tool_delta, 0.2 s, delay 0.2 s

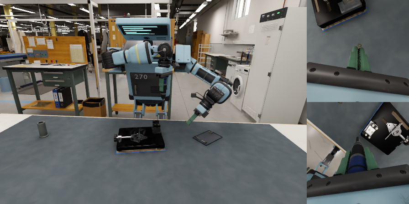R 59 241 910, 0 100 0, -56 0 -83, 31. L 205 422 855, -61 79 -1, 37 30 88, 4. Base. Camera 1271, 0 33 94, 100 -1 0

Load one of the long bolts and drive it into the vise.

R505491510500500500469 L573504536518546470496 B500500500
